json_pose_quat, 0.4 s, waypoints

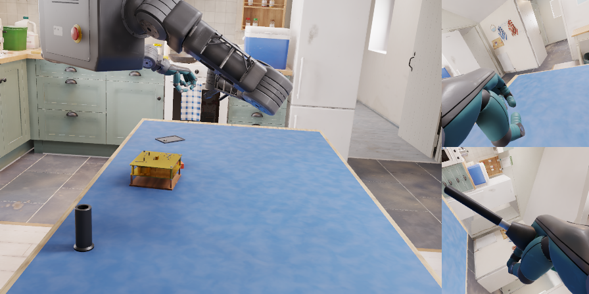R 571 -130 305, 76 -28 -59, 64 49 60, 0, tips 12 34 123, 19 38 120, 6 42 76, -10 38 73. L 553 209 254, 32 -25 -91, -93 9 -35, 4, tips 17 -33 106, 18 -61 108, 6 -43 74, -10 -40 66. Base. Camera -687 -1173 567, 70 66 -28, 70 -71 6
{"right": {"position": [0.571, -0.130, 0.305], "rotation": [0.441, 0.496, 0.740, 0.108], "gripper": 0.000, "thumb": [0.012, 0.034, 0.123], "index": [0.019, 0.038, 0.120], "middle": [0.006, 0.042, 0.076], "ring": [-0.010, 0.038, 0.073]}, "left": {"position": [0.553, 0.209, 0.254], "rotation": [0.038, -0.642, 0.738, -0.204], "gripper": 0.004, "thumb": [0.017, -0.033, 0.106], "index": [0.018, -0.061, 0.108], "middle": [0.006, -0.043, 0.074], "ring": [-0.010, -0.040, 0.066]}, "base": [0.000, 0.000, 0.000]}

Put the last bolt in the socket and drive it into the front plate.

{"right": {"position": [0.571, -0.131, 0.306], "rotation": [0.439, 0.496, 0.741, 0.108], "thumb": [0.030, 0.070, 0.104], "index": [0.024, 0.015, 0.103], "middle": [0.006, 0.042, 0.072], "ring": [-0.010, 0.040, 0.066]}, "left": {"position": [0.549, 0.309, 0.136], "rotation": [-0.037, -0.790, 0.591, -0.156], "index": [0.018, -0.060, 0.108]}}
